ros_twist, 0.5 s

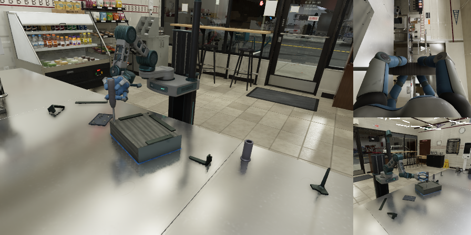R 702 268 1002, 81 58 -1, 42 -59 69, 42, tips 0 -31 155, 31 0 155, 0 30 155, -30 0 155. Base. Camera 1299 1162 1358, -70 -58 -41, -65 76 5

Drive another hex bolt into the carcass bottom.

twist: {linear: {x: 0.000, y: 0.000, z: 0.011}, angular: {x: 0.00, y: 0.00, z: 0.00}}
gripper: {position: 0.027}
thumb: {thumb_x: 0.000, thumb_y: 0.000, thumb_z: 0.000}
index: {index_x: 0.000, index_y: 0.000, index_z: 0.000}
middle: {middle_x: 0.000, middle_y: 0.000, middle_z: 0.000}
ring: {ring_x: 0.000, ring_y: 0.000, ring_z: 0.000}
cmd_vel: {linear: {x: 0.000, y: 0.000}, angular: {z: 0.000}}
